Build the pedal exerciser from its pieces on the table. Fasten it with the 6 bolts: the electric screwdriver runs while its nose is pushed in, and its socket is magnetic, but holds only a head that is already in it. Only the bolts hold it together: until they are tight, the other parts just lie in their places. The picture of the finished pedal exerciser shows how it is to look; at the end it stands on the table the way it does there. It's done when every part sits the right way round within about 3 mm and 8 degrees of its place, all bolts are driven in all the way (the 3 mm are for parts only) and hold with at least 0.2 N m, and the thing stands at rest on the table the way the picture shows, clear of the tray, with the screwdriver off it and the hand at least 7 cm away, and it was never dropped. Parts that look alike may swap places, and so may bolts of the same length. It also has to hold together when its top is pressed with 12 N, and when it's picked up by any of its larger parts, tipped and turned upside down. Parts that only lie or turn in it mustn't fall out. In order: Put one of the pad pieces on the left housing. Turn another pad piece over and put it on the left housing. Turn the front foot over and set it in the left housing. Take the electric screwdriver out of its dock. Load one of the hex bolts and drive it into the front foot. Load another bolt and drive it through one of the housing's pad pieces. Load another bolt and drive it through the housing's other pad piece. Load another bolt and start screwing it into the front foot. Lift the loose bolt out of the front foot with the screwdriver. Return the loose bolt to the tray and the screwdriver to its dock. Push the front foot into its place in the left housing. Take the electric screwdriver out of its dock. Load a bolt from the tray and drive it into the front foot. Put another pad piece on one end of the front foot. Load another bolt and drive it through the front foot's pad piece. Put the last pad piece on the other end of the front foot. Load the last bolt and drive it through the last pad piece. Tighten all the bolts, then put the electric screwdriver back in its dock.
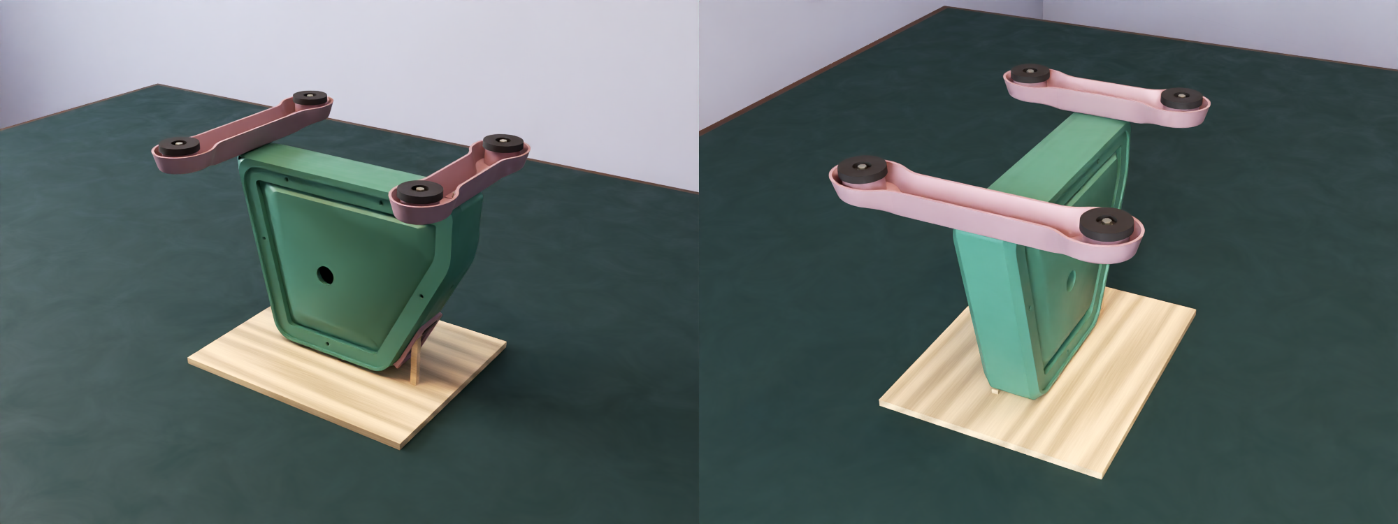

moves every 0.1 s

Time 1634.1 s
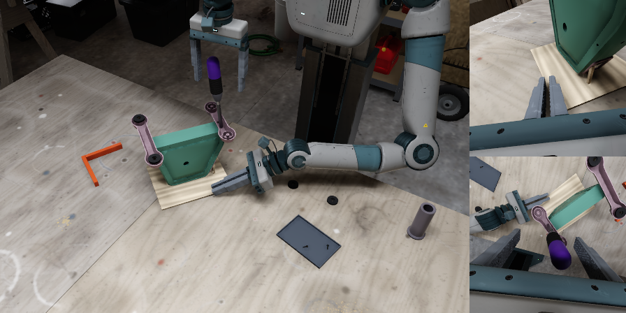C544 R492658483499600500408499538110e431596541 L486738463412546489488500599008e630707475

R498504510e497498507
R498506514
R499506515
R499505511
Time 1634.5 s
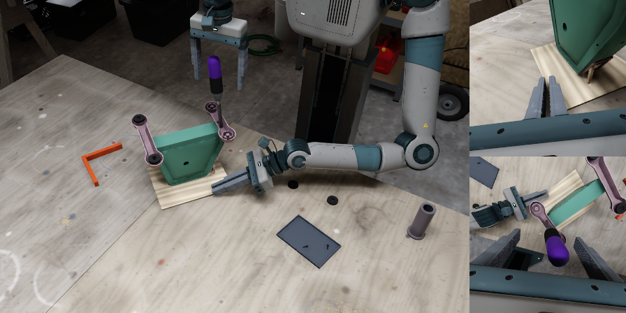C544 R492659488499600499408500538110e430596544 L486738463412546489488500599008e630707475

hold
hold
hold
hold
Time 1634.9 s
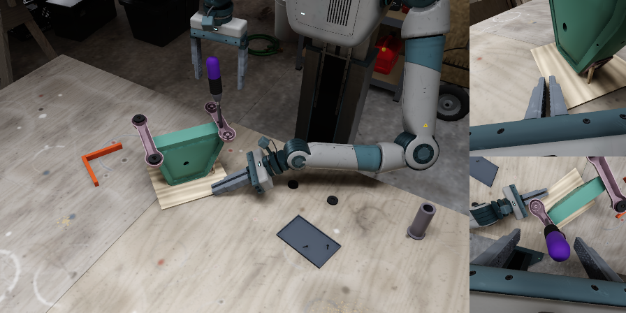C544 R492660489499600500408500538110e429596545 L486738463412546489488500599008e630707475

hold
hold
hold
hold
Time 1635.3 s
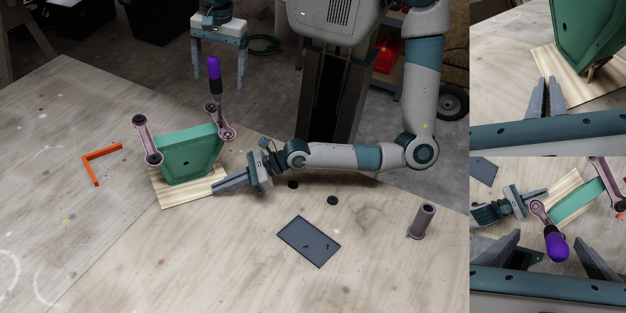C544 R492660489499600500408500538110e429596545 L486738463412546489488500599008e630707475

hold
hold
hold
hold
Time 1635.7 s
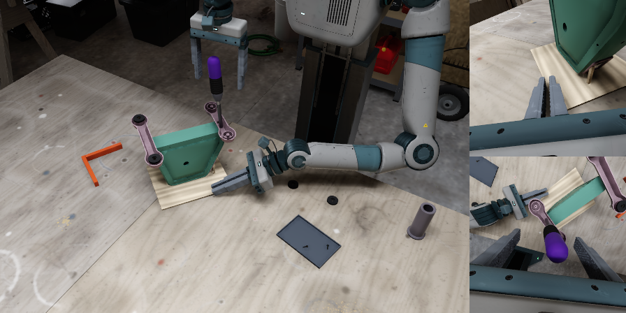C544 R492660489499600500408500538110e429596545 L486738463412546489488500599008e630707475

hold
hold
hold
hold
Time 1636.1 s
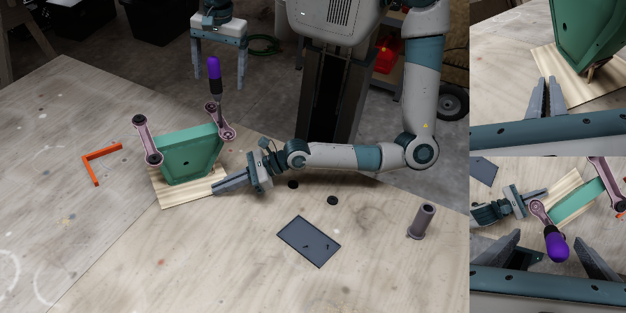C544 R492660489499600500408500538110e429596545 L486738463412546489488500599008e630707475

hold
hold
hold
hold
